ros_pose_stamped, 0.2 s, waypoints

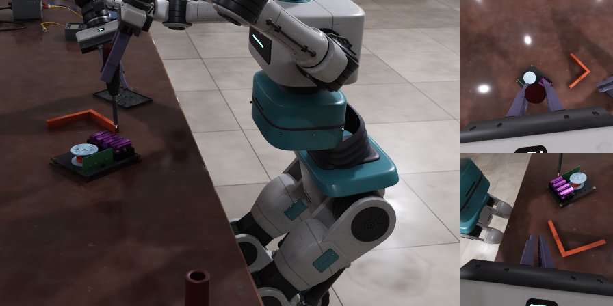R 462 -174 88, -27 54 -80, 96 8 -27, 10. L 509 77 213, 39 -3 -92, -6 -100 1, 37. Base. Camera 589 1675 758, -20 -88 -42, -98 21 4
right_pose: {position: {x: 0.4620, y: -0.1741, z: 0.0883}, orientation: {x: -0.672, y: -0.669, z: -0.102, w: 0.301}}
right_gripper: {position: 0.0096}
left_pose: {position: {x: 0.5089, y: 0.0765, z: 0.2130}, orientation: {x: 0.979, y: -0.029, z: 0.202, w: 0.011}}
left_gripper: {position: 0.0372}
base: {forward: 0.0000, left: 0.0000, turn_left: 0.000}

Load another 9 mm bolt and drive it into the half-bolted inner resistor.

right_pose: {position: {x: 0.4579, y: -0.2276, z: 0.0876}, orientation: {x: -0.754, y: -0.617, z: -0.045, w: 0.221}}
right_gripper: {position: 0.0098}
left_pose: {position: {x: 0.5173, y: 0.0885, z: 0.1920}, orientation: {x: 0.971, y: -0.107, z: 0.214, w: 0.028}}
left_gripper: {position: 0.0255}
